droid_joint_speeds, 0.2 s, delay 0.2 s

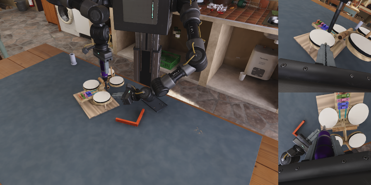R joints 106 14 -110 106 -71 10 35, 488 -102 269, 0 0 -100, -55 -84 0, 35. L joints 60 21 -106 75 -3 29 -121, 494 -52 103, -8 -95 -31, -99 5 10, 2. Torso joints 809. Camera 1305 314 823, -76 -20 -62, -26 96 0

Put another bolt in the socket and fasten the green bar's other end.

[0.00, 0.00, 0.00, 0.00, 0.00, 0.00, 0.00, 0.77, -0.06, -0.20, 0.03, -0.20, 0.02, 0.01, -0.01, 1.00, 0.000]
